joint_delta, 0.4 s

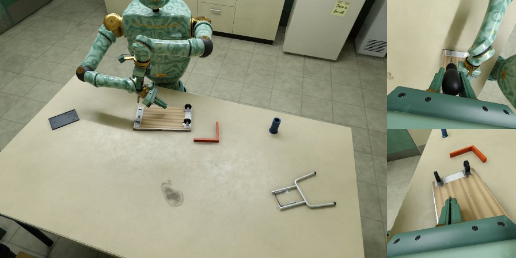R joints 67 33 -78 114 -126 48 -21, 439 52 830, 9 79 -61, 99 -12 -1, 2. L joints 115 8 -80 72 145 -116 12, 527 -37 1057, -6 -22 -97, -100 9 4, 34. Torso joints 232. Base. Camera 1477 246 1854, -65 -2 -76, -4 100 1

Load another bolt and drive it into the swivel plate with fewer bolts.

R517591535533523523512503 L460665549624536569533490
